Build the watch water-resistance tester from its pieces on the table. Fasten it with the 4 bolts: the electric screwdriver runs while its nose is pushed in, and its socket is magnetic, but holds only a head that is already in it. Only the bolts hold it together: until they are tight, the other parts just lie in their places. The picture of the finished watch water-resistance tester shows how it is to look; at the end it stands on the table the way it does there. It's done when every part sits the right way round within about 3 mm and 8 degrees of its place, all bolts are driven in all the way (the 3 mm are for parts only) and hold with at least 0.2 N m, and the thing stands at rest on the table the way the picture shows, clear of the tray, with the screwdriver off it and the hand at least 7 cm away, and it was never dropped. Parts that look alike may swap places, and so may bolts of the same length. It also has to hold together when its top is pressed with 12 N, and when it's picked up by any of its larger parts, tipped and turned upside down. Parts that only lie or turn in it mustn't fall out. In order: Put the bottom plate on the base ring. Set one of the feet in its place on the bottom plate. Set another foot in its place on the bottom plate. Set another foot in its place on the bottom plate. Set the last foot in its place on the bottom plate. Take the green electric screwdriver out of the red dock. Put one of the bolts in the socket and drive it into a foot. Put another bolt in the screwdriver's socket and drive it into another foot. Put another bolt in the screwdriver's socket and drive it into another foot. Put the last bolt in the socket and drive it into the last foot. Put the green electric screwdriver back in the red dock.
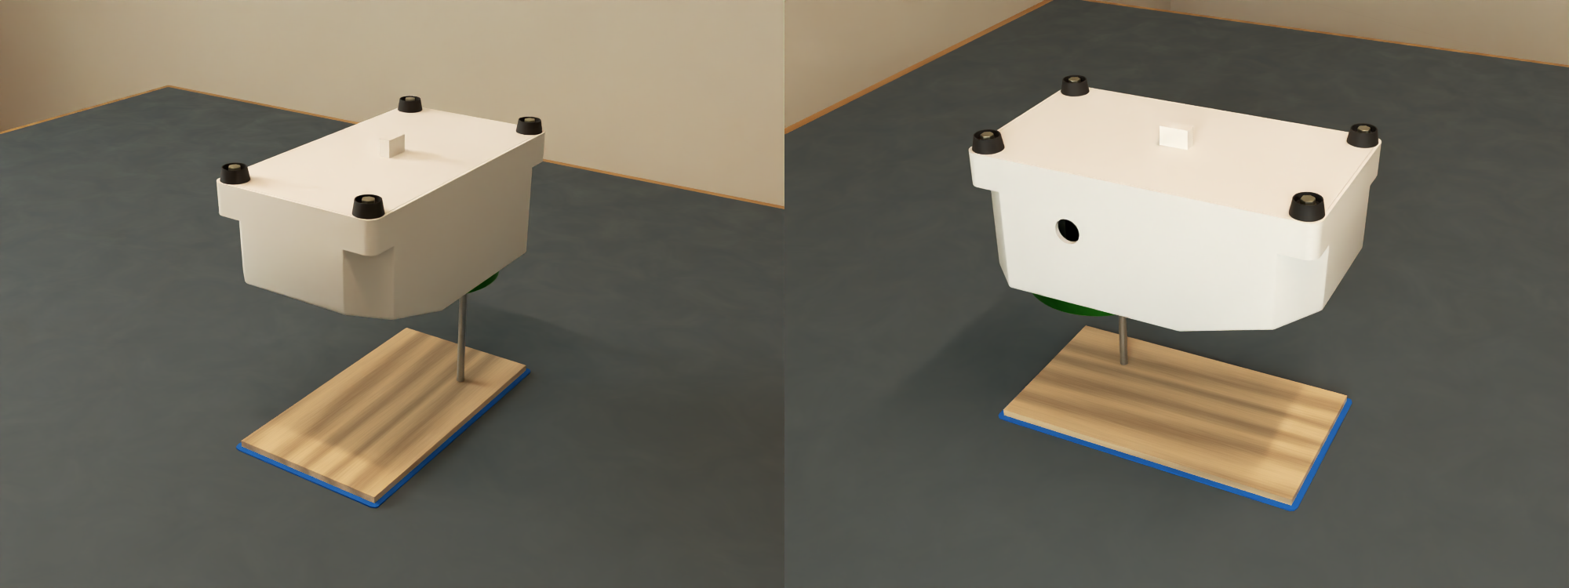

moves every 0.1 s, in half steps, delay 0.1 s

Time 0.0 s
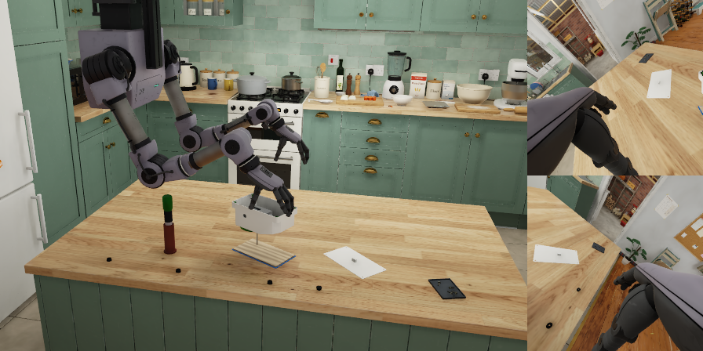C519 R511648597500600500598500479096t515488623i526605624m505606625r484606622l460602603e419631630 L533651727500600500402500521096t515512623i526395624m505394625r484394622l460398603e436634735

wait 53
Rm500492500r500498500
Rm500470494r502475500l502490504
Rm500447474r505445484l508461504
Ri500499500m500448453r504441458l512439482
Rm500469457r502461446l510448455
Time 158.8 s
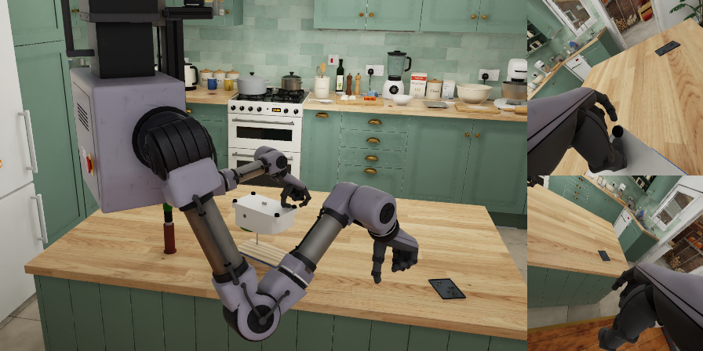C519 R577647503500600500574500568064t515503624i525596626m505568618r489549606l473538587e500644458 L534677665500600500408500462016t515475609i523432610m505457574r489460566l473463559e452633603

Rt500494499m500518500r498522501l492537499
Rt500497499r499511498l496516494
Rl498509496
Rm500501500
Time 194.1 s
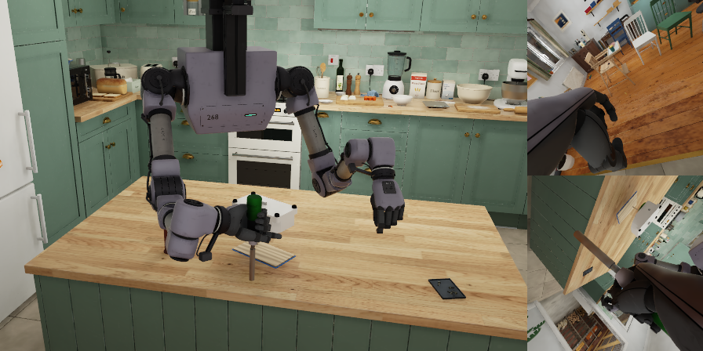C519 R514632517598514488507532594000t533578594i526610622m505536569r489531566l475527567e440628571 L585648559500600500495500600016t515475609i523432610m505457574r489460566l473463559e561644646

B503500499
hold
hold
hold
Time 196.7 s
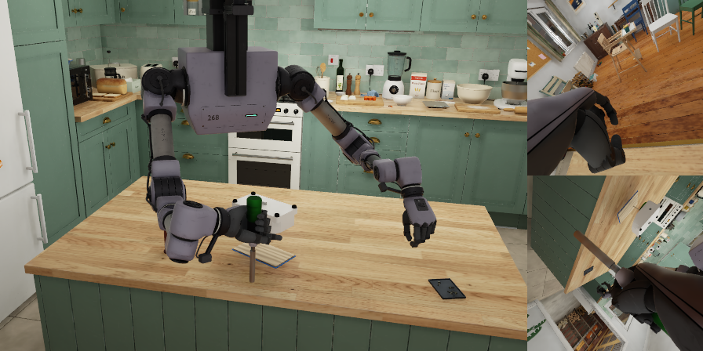C519 R514632516598514487508532594000t533578594i526610622m505536569r489531566l475527567e440628570 L617669580499600500478499598008t515470608i522439609m505457572r489460564l473462558e590626681

L577554556500486500500i500499500
L578552553500488500500
L576548552499488498500
L577550556499488498500
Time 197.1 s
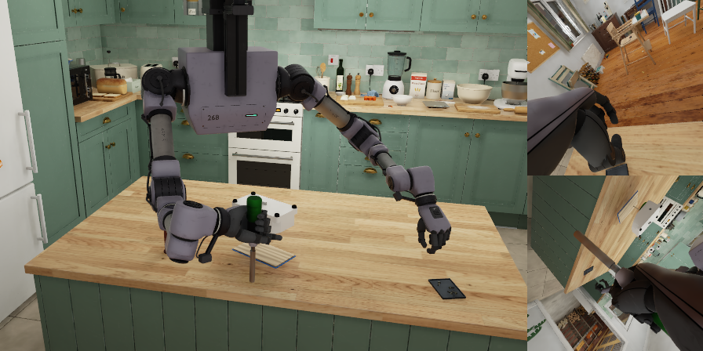C519 R514632516598514487508532594000t533578594i526610622m505536569r489531566l475527567e440628570 L633680591499600500469500595008t516470609i522437610m505457574r489460566l473462560e595617688

L574552559500488500500
L576554557500488500500
L576554555502488499500
L575552556502488499500
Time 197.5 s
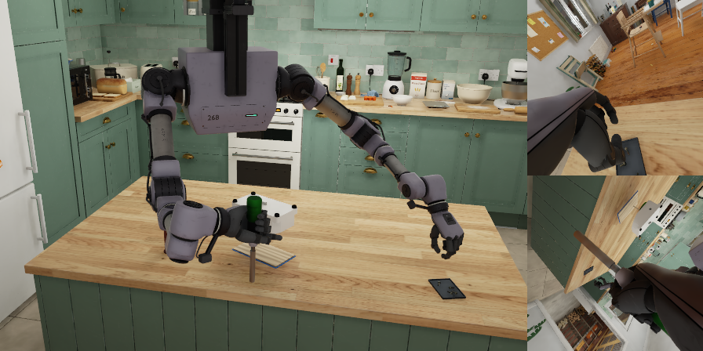C519 R514632516598514487508532594000t533578594i526610622m505536569r489531566l475527567e440628570 L652693605499600500460500592008t516470609i522437610m505457574r489460566l473462560e597615688

L571550554499488498500
L559548543499490498500
L541544526502492499500
L521540511
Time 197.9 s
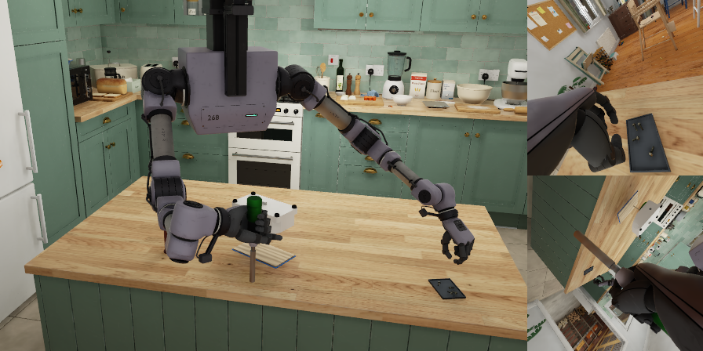C519 R514632516598514487508532594000t533578594i526610622m505536569r489531566l475527567e440628570 L663702614499600499454500589008t516470609i522437610m505457574r489460566l473462560e596618683

L507536502
Rr499509482 L500524500
L499508498
hold
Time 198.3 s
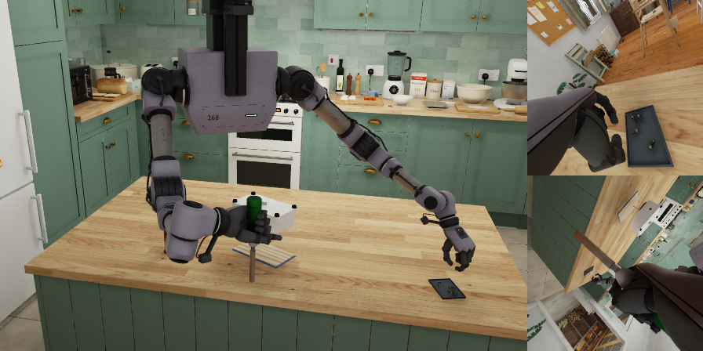C519 R514632516598514487508532594000t533578594i526610622m505536569r489531566l475527567e440628570 L665708615499600500453500588008t516470609i522437610m505457574r489460566l473462560e595622676

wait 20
Rr499509483
hold
hold
hold
hold
hold
hold
hold
hold
Lt500499500i500501500
L502500499500496500500
L503502495500488500500
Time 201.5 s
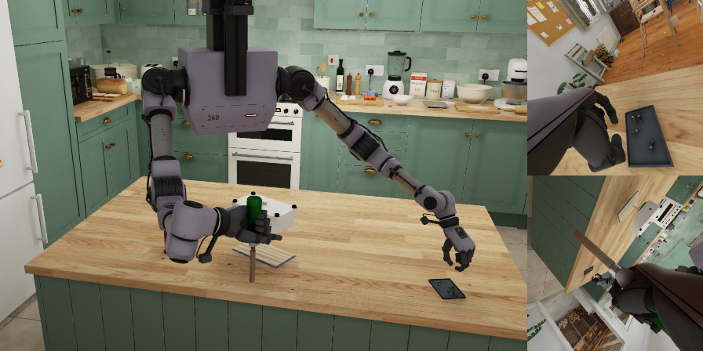C519 R514632516598513487508532594000t533578594i526610622m505536569r489531566l475527567e440628570 L665708614500600500453500588007t516470609i522437610m505457574r489460566l473462560e595622676

L504502492500480500500
L506502488499476498500
L505508491499476498500
L505518493500480500500
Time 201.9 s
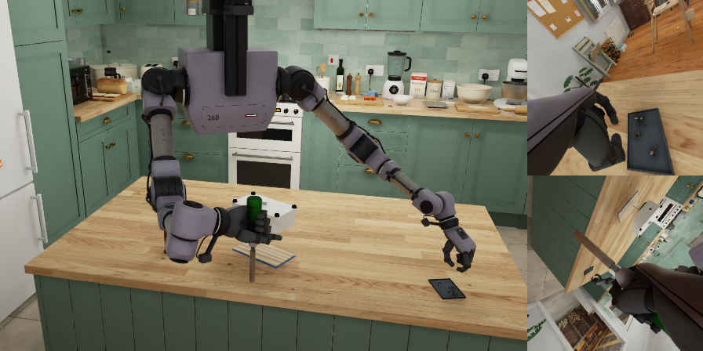C519 R514632516598514487508532594000t533578594i526610622m505536569r489531566l475527567e440628570 L666708613500600500442500582006t516469609i522438610m505457574r489460566l473462560e593624676

L502530496500488500500
L500538497
L499540498500498500500
L499534498
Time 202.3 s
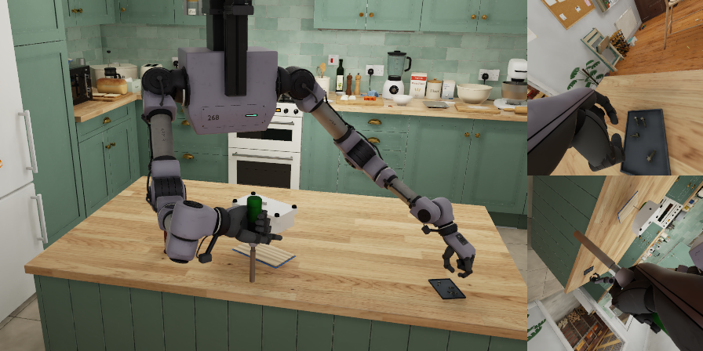C519 R514632516598514487508532594000t533578594i526610622m505536569r489531566l475527567e440628570 L666714612499600499435500576006t516469609i522438610m505457574r489460566l473462560e590628670

L499522498
hold
Rm500507488
hold
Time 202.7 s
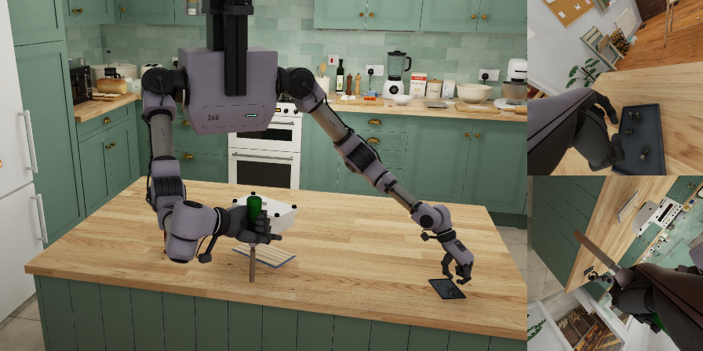C519 R514632516598514487508532594000t533578594i526610622m505536569r489531566l475527567e440628570 L666718612499600499434500575006t516469609i522438610m505457574r489460566l473462560e589629664

hold
hold
Rm500507489
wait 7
L500502497i500501500
Rr499509482 L499506498500498500500t500498499i500503499m500500498r500500499l500500498
L498508497500496500500m500500497r500500497
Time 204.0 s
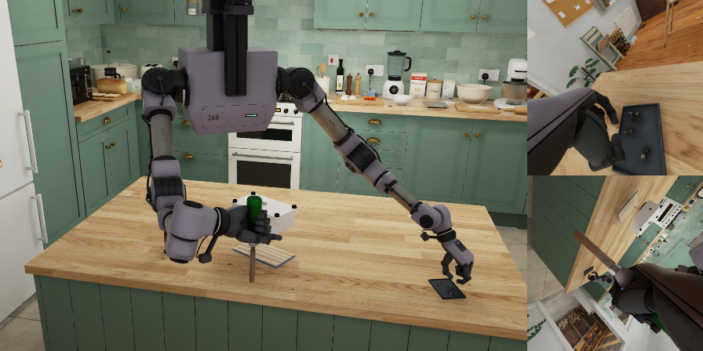C519 R514632516598513487508532594000t533578594i526610622m505536568r489531566l475527567e440628570 L666719612500600500434500575006t516469609i522438610m505457574r489460566l473462560e589629664

L495510497t500498499m500500497l500500497
L495510497500496500500t500500501i500499501m500500502r500500501l500500501
L498510497t500500501i500499501
L498508497502496499500
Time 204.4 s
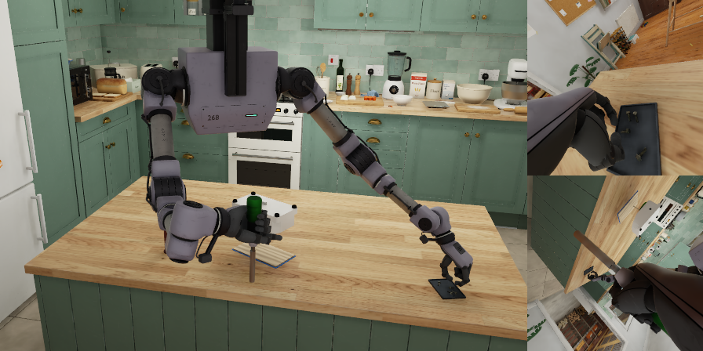C519 R514632516598514487508532594000t533578594i526610622m505536568r490531566l475527567e440628570 L665721611499600500432500573003t516467608i522440609m505457573r489460564l473462558e588630662

L498508497r500500501
L495512497500498500500
L496512498
L499510498
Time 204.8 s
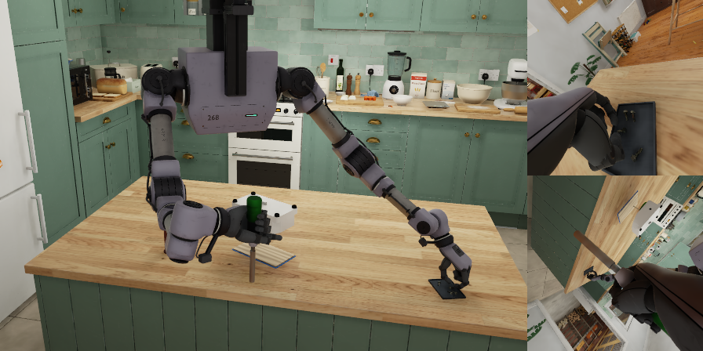C519 R514632516598514487508532594000t533578594i526610622m505536568r490531566l475527567e440628570 L664723611500600500431500572004t516467609i522440610m505456574r489460566l473462559e587631660

L500510500
L502510499
L502508499
L502506499
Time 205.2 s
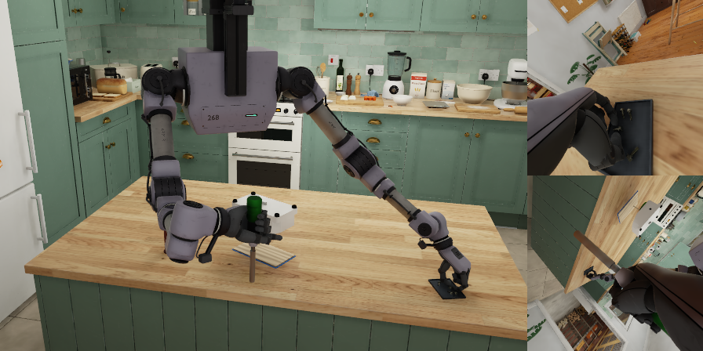C519 R514632516598514487508532594000t533578594i526610622m505536568r490531566l475527567e440628570 L664725611500600500431500572004t516467609i522440610m505456574r489460566l473462559e587631657

R500500500500500500500 L500500500
hold
hold
hold
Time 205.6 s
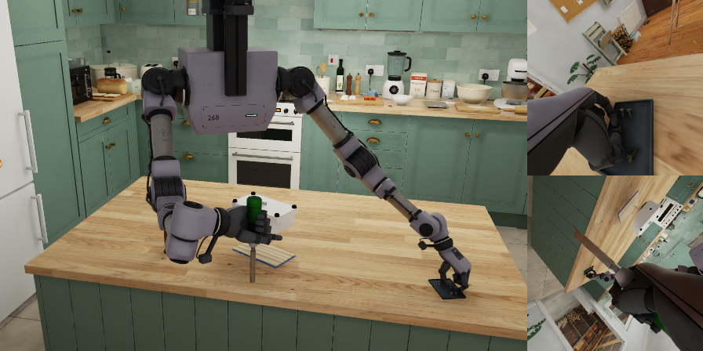C519 R514632516598513487508532594000t533578594i526610622m505536568r490531566l475527567e440628571 L664725611500600500431500572003t516467608i522440610m505456574r489460566l473462559e587631656

Rr499509483
Li500499500
hold
Lt500499500i500501500
Rm500507490 Lt500495500i500505500
hold
Li500505500
Lt500497500i500505500
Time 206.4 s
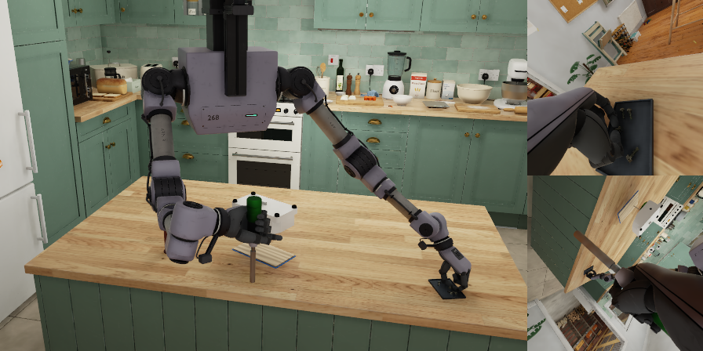C519 R514632516598513487508532594000t533578594i526610622m505536569r489531566l475527567e440628571 L664725611500600500431500572000t516463608i522444610m505456574r489460566l473462559e587631656

Lt500497500i500505500
Lt500497500
Lt500500499i500501499
Lt501498498i500503497m500500498r500500499l500500499
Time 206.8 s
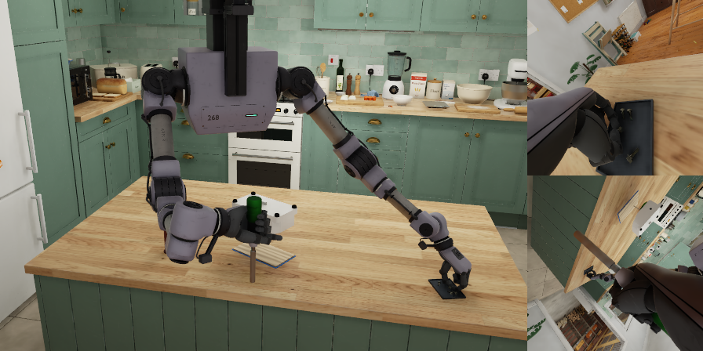C519 R514632516598513487508532594000t533578594i526610622m505536569r489531566l475527567e440628571 L664725611500600500431500572000t515461609i521448610m505456574r489460566l473462559e587631656

Lt501497498i500504497m500500497r500500497l500500497
Rm500507489 Lt501495498i500505497m500500497
L502500499m500500497r500500497
Lt501495498i500506497m500500497r500500497l500500498
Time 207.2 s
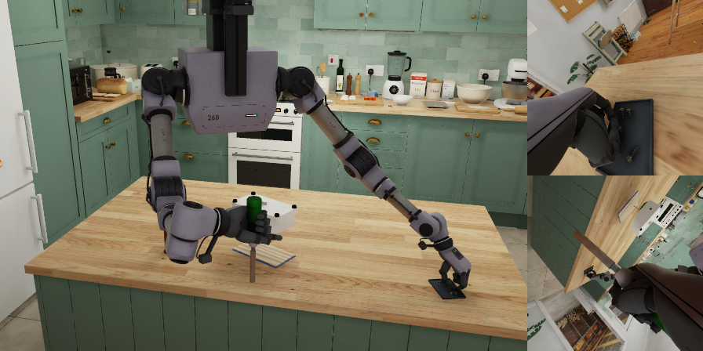C519 R514632516598513487508532594000t533578594i526610622m505536569r489531566l475527567e440628571 L664725611500600500431500572000t516461608i521448609m505456571r489460563l473462557e587631656

Lt501497498i500505497m500500497l500500498
Lt501497499i500504498m500500497r500500497l500500498
Lm500500497r500499498l500499498
hold
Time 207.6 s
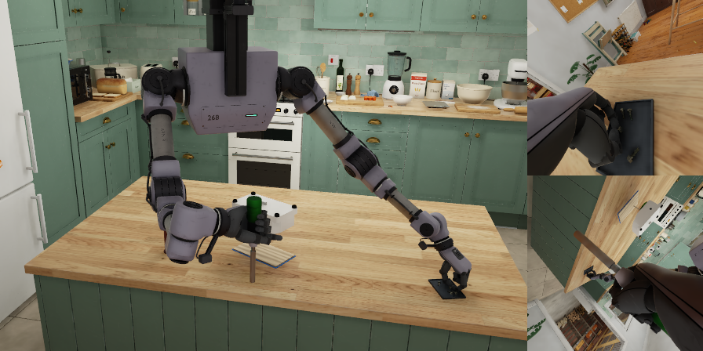C519 R514632516598513487508532594000t533578594i526610622m505536569r489531566l475527567e440628571 L664725611500600500431500572000t515461608i521449610m505456568r489460560l473462554e588630655

Li500504497r500499499
hold
hold
hold
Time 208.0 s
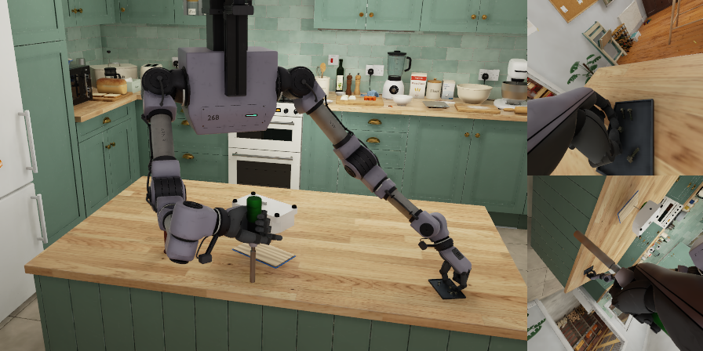C519 R514632516598513487508532594000t533578594i526610622m505536569r489531566l475527567e440628571 L664725611500600500431500572000t515460608i521449609m505456566r488459559l473461553e588630655

Lm500500501r500500501
Ll500500501
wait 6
Lt501498499
hold
R501496504500500500500 L500492500
R500486516499500498500r499509482 L500474500
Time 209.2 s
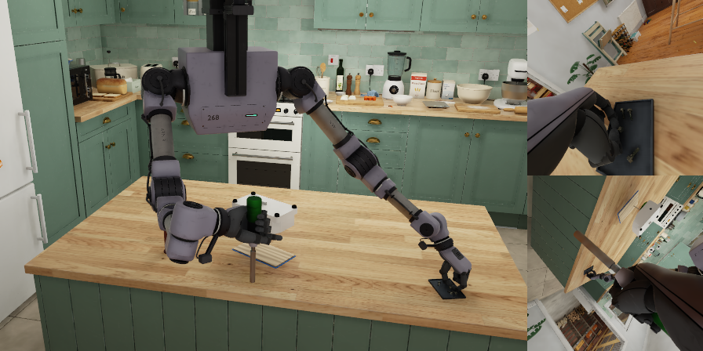C519 R514632516598513487508532594000t533578594i526610622m505536569r489531566l475527567e440628571 L664725611500600500431500572000t515461607i521449609m505456567r488459559l473461554e588630655

R501474530498498494500 L496458498t501497499
R500460546497498490500 L481446492501500504500
R502448557496498485500 L462446481501502512500
R504440566495496484500 L444460478503506520500
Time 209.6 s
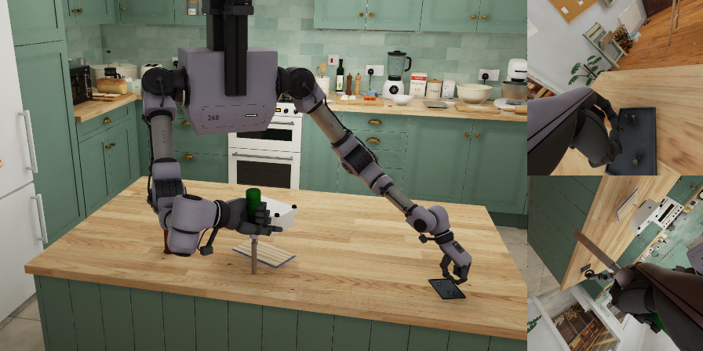C519 R515626522599508488509534594000t533578594i526610622m505536569r490531566l475527567e440632575 L663717610499600500431499572000t515461608i521449609m505456567r488459559l473461554e587631667

R506434572494496482500 L430470469504508525500
R506436569494496482500 L426476467503508526500
R506438569495496481500 L423476464504508528500
R504444563496494482500 L424480465504508528500
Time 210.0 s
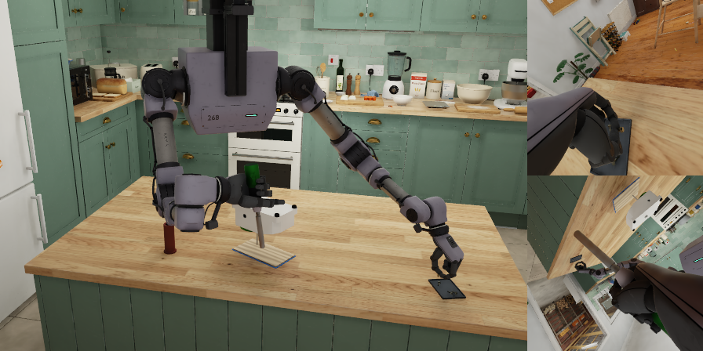C519 R515613536599495489512537592000t533578594i526610622m505536569r489531566l475527567e441638584 L649710604484599504435487575000t515461608i521449609m505456567r488459559l473461554e587630675

R504450553496496485500 L423480461504508528500
R503462539497496490500 L422480462507508528500
R500478523498498494500 L424480465505508526500
R500490510 L424480465504508528500
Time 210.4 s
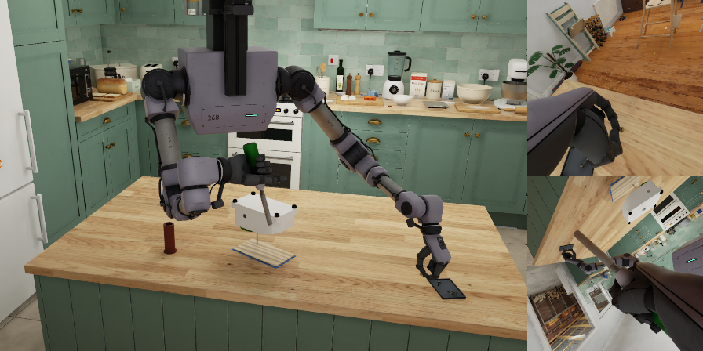C519 R516602549598484492514538591000t533578594i526610622m505536569r490531566l475527567e445641591 L630705597464593510444470578000t515461608i521449609m505456567r488459559l473461554e586631673

L422480465504510528500
L422476462504510528500
L426474464505508526500l500500499
L426474464505508526500m500500499
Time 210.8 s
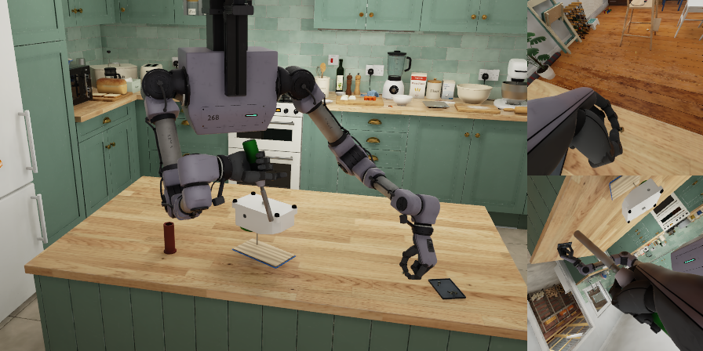C519 R516601549598483492514538591000t533578594i526610622m505536569r490531566l475527567e445641591 L615701591450586514454460580000t515461608i521449609m505456567r488459559l473461554e584633670

L425476463505508526500i499505497r500500499
L425476463504508528500
L423476464504508528500t502496499m500499499r500499498
Rr499509483 L423476464505508526500t502495498i500506496m500499498l500499499
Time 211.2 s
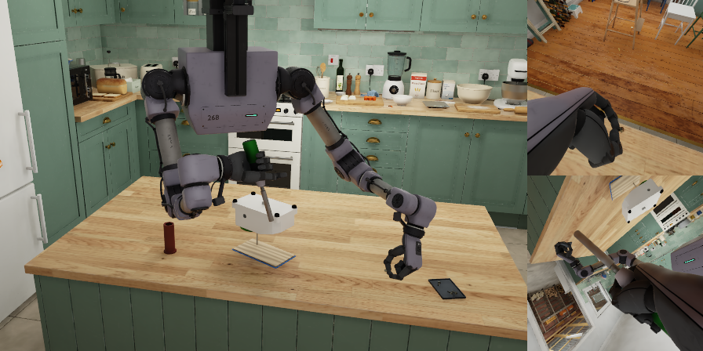C519 R516601549598483492514538591000t533578594i526610622m505536569r490531566l475527567e445641591 L599695584436574520467450580000t515461608i521449609m505456566r488459559l473461553e580636663

L423480467505508526500
L423482467505508526500m500500498r500499499l500499498
L424482468505508526500
L423482467505508526500r500500499
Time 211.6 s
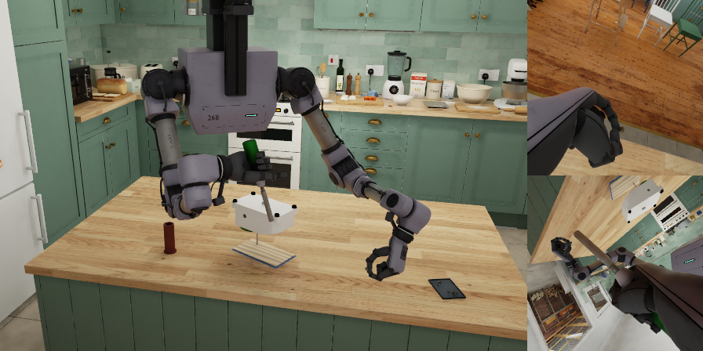C519 R516601549598483492514538591000t533578594i526610622m505536569r489531566l475527567e445641591 L582690577425560527482442579000t516461608i521449609m505455564r488457557l472460552e575639655

L424482465504508525500r500500499
L423480467504508525500
L423480467505508526500m500499499
L424482465505508526500
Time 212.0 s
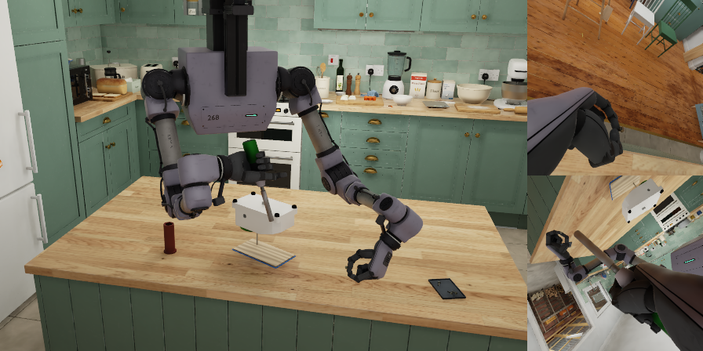C519 R516601549598483492514538591000t533578594i526610622m505536569r489531566l475527567e445641591 L565686570417545533498438578000t516461608i521449609m505456563r488457556l472460551e567642646

L425480463504508525500
L423480464504508525500
L424480465504506525500
L422480465507508525500
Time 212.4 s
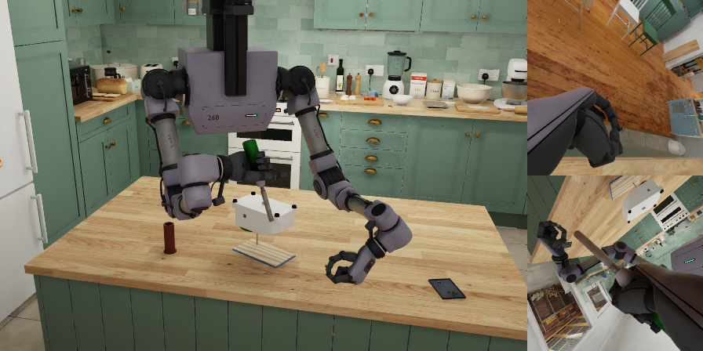C519 R516601549598483492514538591000t533578594i526610622m505536569r489531566l475527567e445641591 L549681563412528540514436575000t516461608i521449609m505455562r488457556l472460551e560643636

L422480465506508523500
L422478465504508525500
L423480467504506525500
L421480468504506525500
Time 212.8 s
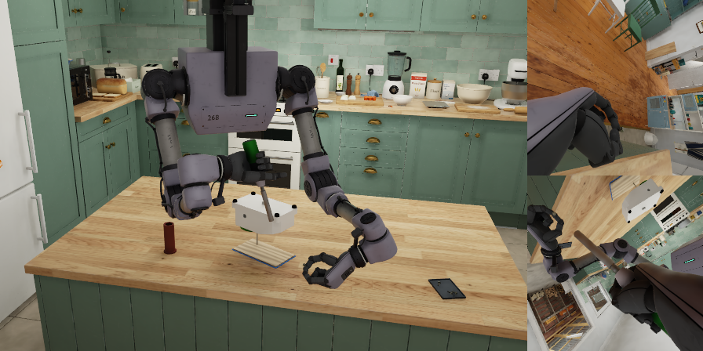C519 R516601549598483492514538591000t533578594i526610622m505536569r489531566l475527567e445641591 L532676556411510545530437572000t516461608i521449609m505455562r488457556l472460551e551641626

L428482470505506522500
L444486478504506518500
L466490486503504510500
L485496494
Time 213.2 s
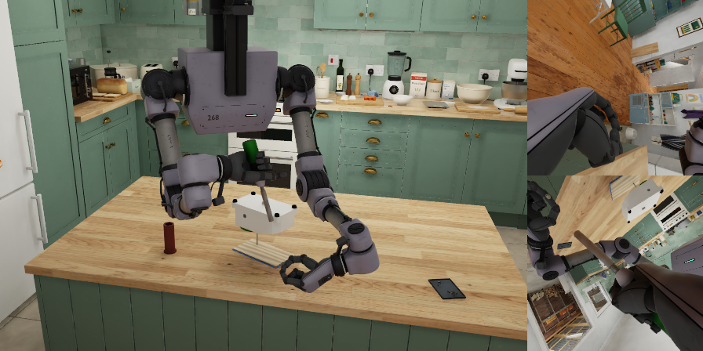C519 R516601549598483492514538591000t533578594i526610622m505536569r489531566l475527567e445641591 L518672550413494550543440568000t516461608i521449609m505455562r488457556l472460551e544638618

hold
hold
L500500500
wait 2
B499501501
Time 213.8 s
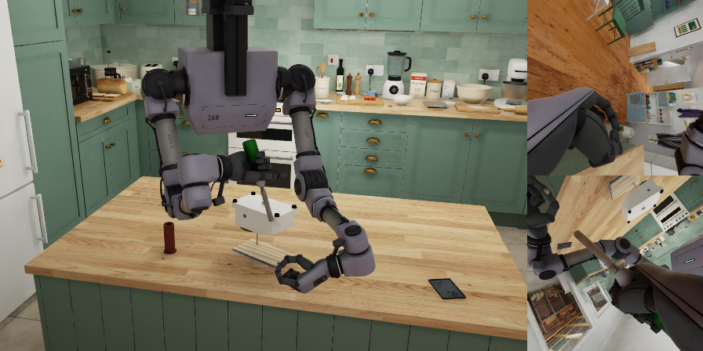C519 R516601549598483492514538591000t533578594i526610622m505536569r489531566l475527567e445641591 L516671550414492550544441567000t516461608i521449609m505455562r488457556l472460551e543638617

B498501502
B497502503
B496502504
B494503505
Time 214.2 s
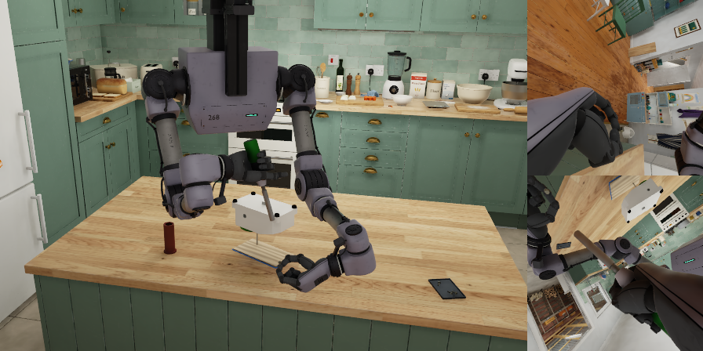C519 R517601550598483493513538591000t533578594i526610622m505536569r489531566l475527567e446641592 L517671551413492550544441567000t516461608i521449609m505455562r488457556l472460551e544638618

B493504506
B493504506
B492504507
B491505508
